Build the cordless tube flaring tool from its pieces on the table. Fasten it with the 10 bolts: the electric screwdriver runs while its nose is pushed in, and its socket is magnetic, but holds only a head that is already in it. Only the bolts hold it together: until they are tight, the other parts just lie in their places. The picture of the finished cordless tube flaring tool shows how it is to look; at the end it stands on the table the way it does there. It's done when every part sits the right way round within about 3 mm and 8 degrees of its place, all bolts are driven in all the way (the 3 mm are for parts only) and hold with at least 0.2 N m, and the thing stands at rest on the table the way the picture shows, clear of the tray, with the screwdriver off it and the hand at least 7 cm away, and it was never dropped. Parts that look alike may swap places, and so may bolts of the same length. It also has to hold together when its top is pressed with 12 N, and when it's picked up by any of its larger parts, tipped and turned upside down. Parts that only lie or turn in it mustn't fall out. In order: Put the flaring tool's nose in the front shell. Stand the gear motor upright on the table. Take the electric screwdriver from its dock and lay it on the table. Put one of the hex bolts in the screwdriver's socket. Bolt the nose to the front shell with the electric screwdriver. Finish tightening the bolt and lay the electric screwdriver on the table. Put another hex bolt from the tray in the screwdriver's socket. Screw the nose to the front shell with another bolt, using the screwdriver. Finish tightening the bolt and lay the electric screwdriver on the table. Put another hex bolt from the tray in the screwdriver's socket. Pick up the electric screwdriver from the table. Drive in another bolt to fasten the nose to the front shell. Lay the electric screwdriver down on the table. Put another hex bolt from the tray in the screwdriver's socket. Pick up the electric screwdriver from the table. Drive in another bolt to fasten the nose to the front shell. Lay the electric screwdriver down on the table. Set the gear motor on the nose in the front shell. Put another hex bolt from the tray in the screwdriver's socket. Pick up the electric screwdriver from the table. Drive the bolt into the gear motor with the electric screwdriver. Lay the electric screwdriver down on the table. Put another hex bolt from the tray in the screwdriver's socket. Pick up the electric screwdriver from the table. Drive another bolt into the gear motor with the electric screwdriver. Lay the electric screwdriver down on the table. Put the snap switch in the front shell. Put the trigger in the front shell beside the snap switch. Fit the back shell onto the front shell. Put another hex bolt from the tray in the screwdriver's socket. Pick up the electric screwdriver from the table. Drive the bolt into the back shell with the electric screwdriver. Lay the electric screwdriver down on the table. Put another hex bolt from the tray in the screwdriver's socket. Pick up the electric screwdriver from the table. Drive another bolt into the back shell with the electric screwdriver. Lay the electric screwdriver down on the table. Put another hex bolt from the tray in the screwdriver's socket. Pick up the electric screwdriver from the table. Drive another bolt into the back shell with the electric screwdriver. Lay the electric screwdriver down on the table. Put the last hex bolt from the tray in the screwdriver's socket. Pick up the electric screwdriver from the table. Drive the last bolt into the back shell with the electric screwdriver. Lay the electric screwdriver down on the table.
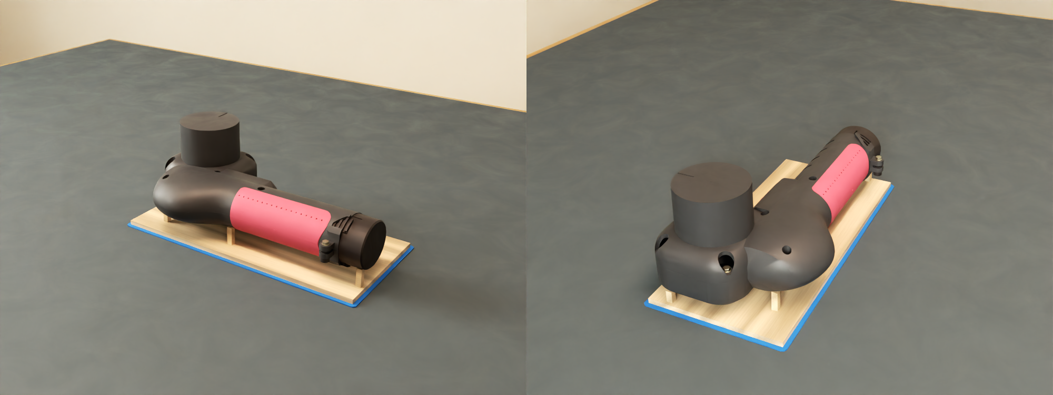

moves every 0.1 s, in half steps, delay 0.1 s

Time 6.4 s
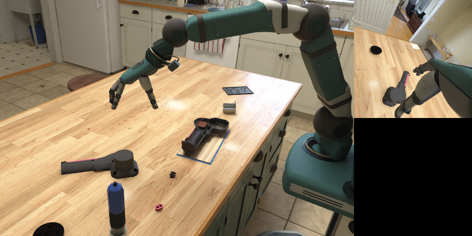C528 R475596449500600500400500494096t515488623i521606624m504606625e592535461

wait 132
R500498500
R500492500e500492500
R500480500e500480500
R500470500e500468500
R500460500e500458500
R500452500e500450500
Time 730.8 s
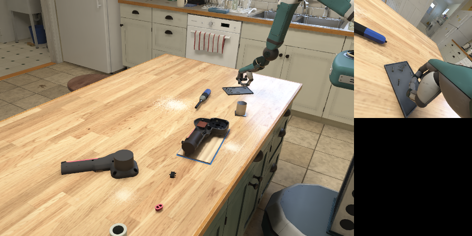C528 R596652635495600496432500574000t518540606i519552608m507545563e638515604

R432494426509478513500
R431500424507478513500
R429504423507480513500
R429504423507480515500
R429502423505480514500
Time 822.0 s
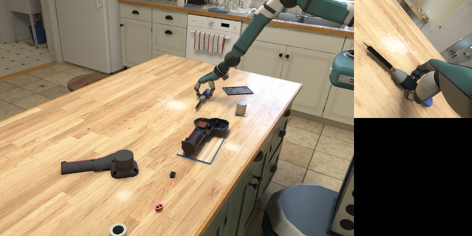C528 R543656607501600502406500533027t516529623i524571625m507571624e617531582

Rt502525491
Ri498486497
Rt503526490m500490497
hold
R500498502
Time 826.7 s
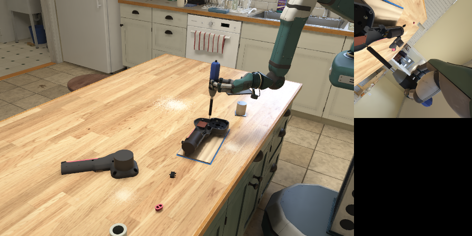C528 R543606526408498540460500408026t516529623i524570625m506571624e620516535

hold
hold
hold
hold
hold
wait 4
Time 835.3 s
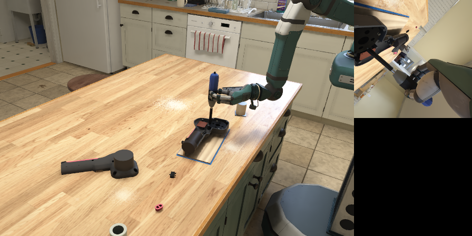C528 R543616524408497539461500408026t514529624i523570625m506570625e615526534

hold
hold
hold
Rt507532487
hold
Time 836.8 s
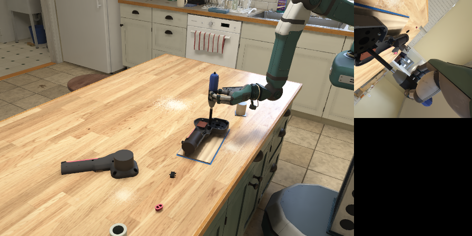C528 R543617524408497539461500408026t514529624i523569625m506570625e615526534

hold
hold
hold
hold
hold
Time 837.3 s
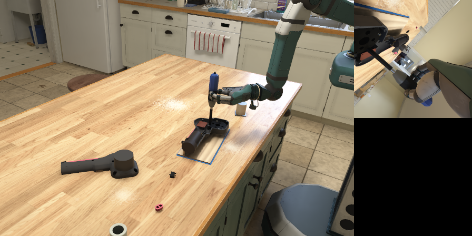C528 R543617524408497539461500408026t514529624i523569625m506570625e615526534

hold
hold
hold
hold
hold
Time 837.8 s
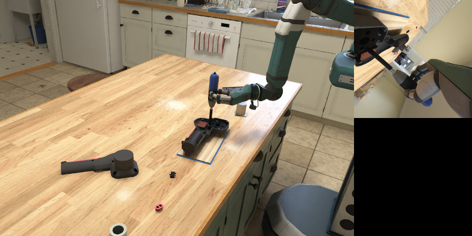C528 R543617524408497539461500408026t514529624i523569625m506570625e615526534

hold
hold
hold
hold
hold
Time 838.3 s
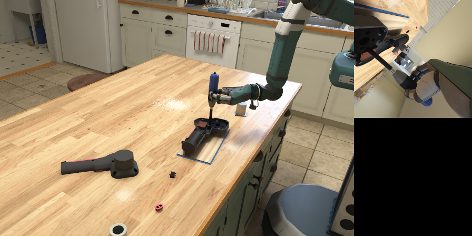C528 R543617524408497539461500408026t514529624i523569625m506570625e615526534

hold
hold
hold
Rt507532487
hold
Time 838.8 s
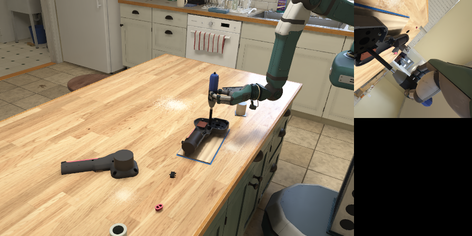C528 R543617524408497539461500408026t514529624i523569625m506570625e615526534

hold
hold
hold
hold
hold
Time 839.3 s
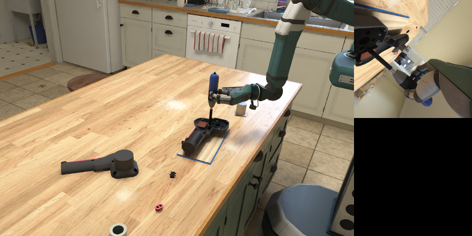C528 R543617524408497539461500408026t515529624i523569625m506570625e615526534

hold
hold
hold
hold
hold
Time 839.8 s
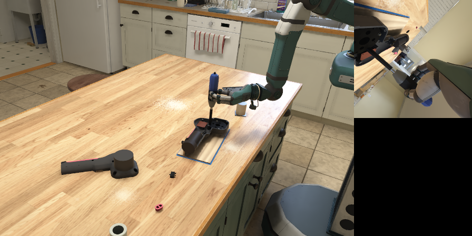C528 R543617524408497539461500408026t515529624i523569625m506570625e615526534

hold
Rt506536485i499485496m500490498
Rt507537484
R501506506t507535485i499484495m500489496
R502508504m500487495
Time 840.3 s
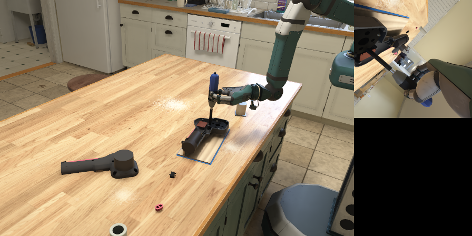C528 R543617524408497539461500408026t515528624i523569625m506569625e615526533

R502510502t506533486i498482494
R500510500m499486495
R500510500
hold
Rt507533486
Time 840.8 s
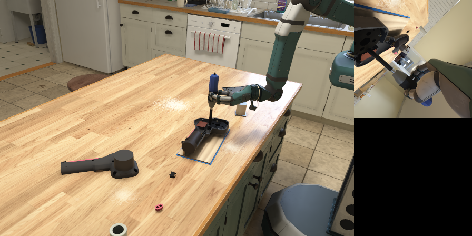C528 R543617524408497539461500408026t515529624i523569625m506570625e615527533

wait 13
R502502500
R502496502
R502494502
R502494500t507533486
R502496500
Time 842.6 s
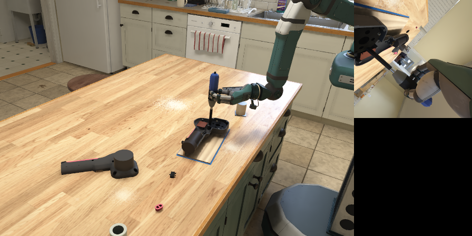C528 R543616525408498539461500408026t515528624i523569625m506570625e615526534

hold
hold
hold
hold
Rt505533486
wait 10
Rt504533486
hold
hold
hold
hold
hold
hold
hold
hold
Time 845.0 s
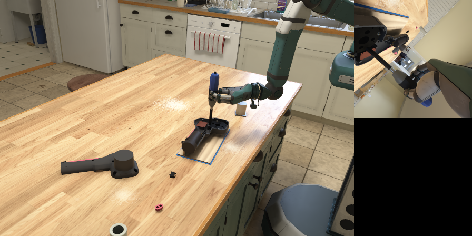C528 R543616525408498539461500408026t516528624i524569625m506570625e616525534

hold
hold
hold
hold
hold
Rt504533486
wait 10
R500494500t503533486
R498478502
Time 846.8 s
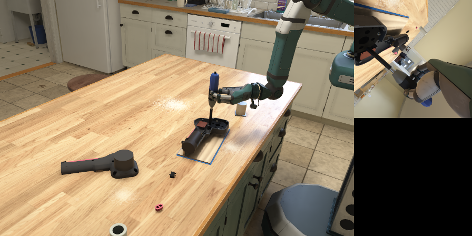C528 R543616525408498539461500408026t516528624i524569625m506570625e616525534

R495456506498502500500
R482444524495506491500
R464446543490510479500
R443464555483514466500
R433488556476516458500
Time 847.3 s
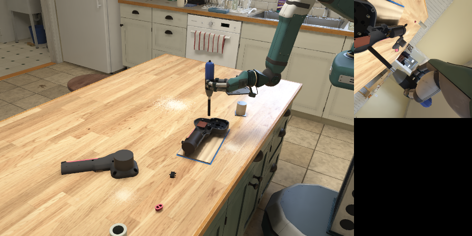C528 R536606532411513545455500411026t516529624i524569625m506570625e622511540

R430504560474520455500
R436510565472522455500
R445516573470526457500
R455522580470530459500
R464530585469532463500
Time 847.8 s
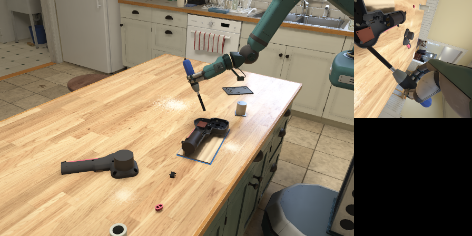C528 R521611550436556552436499423026t516529624i524569625m506570625e623507549

R470534588469534467500
R482538593468538471500
R494536594468540475500
R506536595468542479500t502533486
R512536591468542481500
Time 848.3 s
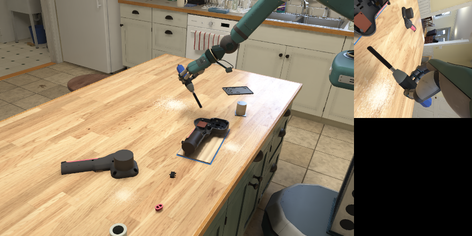C528 R519623574471583548414499449026t516529624i524569625m506570625e619514560

R520536586469544485500
R527538581469544489500
R535536577468546493500
R544538574468548493500m500486494
R550540569470548497500
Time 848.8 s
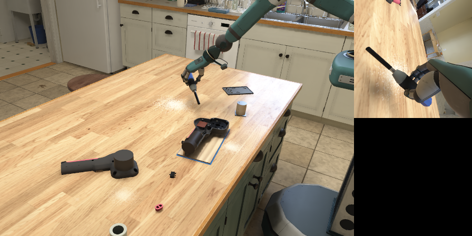C528 R526632592494595531401499484026t515529624i524569625m506570625e618519569

R553542561470548499500
R556542549472548501500
R557542539472546503500
R547556534477540506500
R533568531484532505500
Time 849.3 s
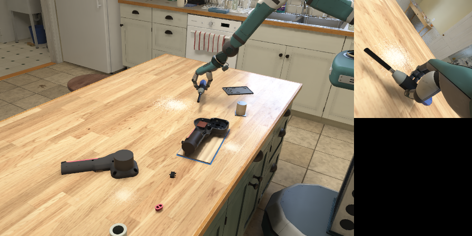C528 R541646604500600504404499529026t514529624i524569625m506570625e619523579

R518558524490518501500t505532487
R505534512
R499514508t505533486
R501508506
hold
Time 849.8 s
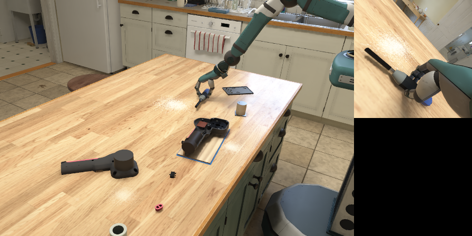C528 R543656608500600499407500537026t515529624i524569625m506570625e617530582

R500498500500500502500
R500498500
R500498500500500500500
hold
hold
R500500500t504530489i498484496m500487496
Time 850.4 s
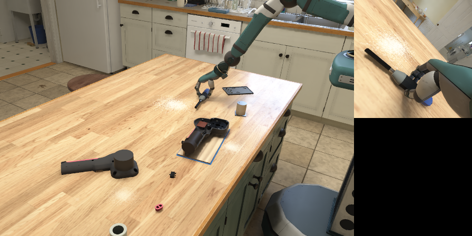C528 R543656608500600500407500537026t515528624i524569625m507570625e617530582

Rt502514496i499493498m500494498
Rt500499500i500501500m500501500
Rt500498500i500503500m500503500
Rt500496500i500504500m500504500
Rt500485500i500513500m500513500
Rt500481500i500513500m500513501
Rt500487500i500508500m500507500
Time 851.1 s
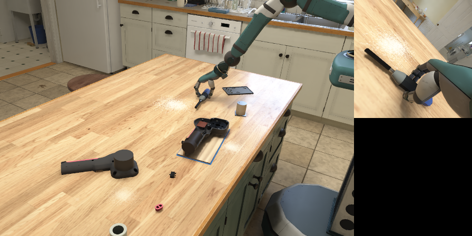C528 R543656608500600500407500537052t515515624i524581626m507582625e617530582

Rt500495500
hold
Rt500501500
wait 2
R500482500
R500456500
R500446500
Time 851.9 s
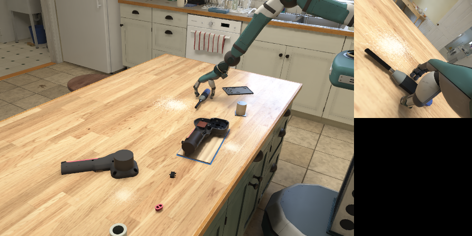C528 R543655608500600500407500537058t515510624i524583625m507583625e617530582

R500454500
R500474502
hold
hold
hold
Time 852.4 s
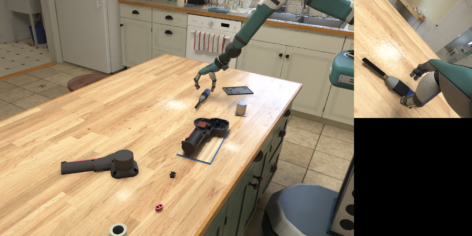C528 R543646608500600500407500537058t515510624i524583625m507583625e620522581

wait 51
Rt500499500i500502500m500499500
Rt500494501i498508501m499487495
Rt500486501i495514501m498471480
Rt500481499i494518498m499466462
Rt501484498i494514497m501475461
Rm501489471
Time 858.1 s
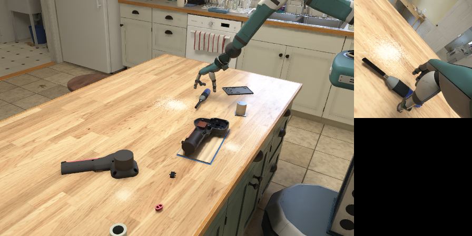C528 R543646608500600500407500537068t515492624i518602625m505547589e620523581

Rt500496499
Rm500499494
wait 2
Rm500500499
R502498500
R511488509500502500500
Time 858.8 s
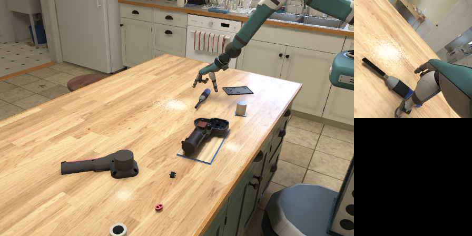C528 R543646608500600500407500537072t515488623i516606624m506543575e620523581

R526476520500506500500t500504501i499492502
R547472536498512502500t500511501i499482499
R564478546498516502500i500484498
R571490557498518502500t500512499i500488492
R571498561498520502500t500511494i501488484
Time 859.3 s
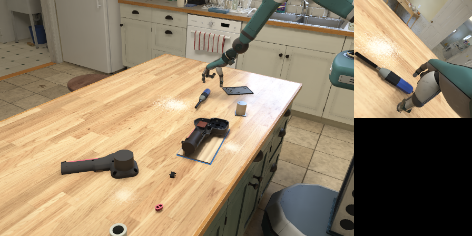C528 R553641615498600499411499546052t515498624i515588623m506543574e625516584

R571500563498522502500t500513487i501489486
R573498561498522504500t500512484i501490491
R579498561498522502500t501510488i501491498
R581496561498522502500t501512494i501488500
R579496561498522504500t501510498i501490500
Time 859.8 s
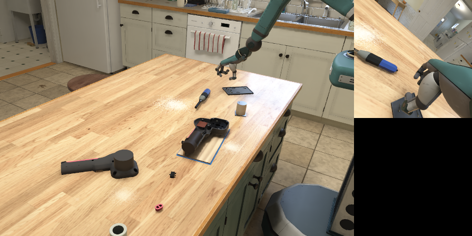C528 R572640631495600497422498562025t516517608i517571608m506543574e633511593

R577498557498524504500t501511499i501495500
R575496555498524504500i500497499
R573498555498522504500t501505500
R564506548500518502500t500496499i501497499
R551514539500514502500t500502498i501492497m500500498
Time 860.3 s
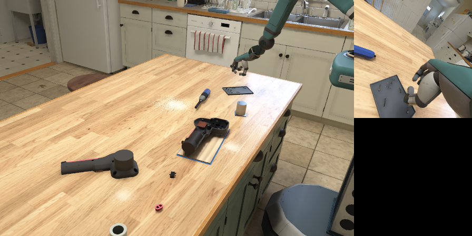C528 R591640644491600497436497577008t517530607i518563608m506543574e642508601

R536520527500510500500t500509495i502487494m500500497
R524518520500506500500t501513495i502487493m500500497
R513512513t500499502i499506503m500500502
Rt500495503m500500502
R502500500500500500500m500500502
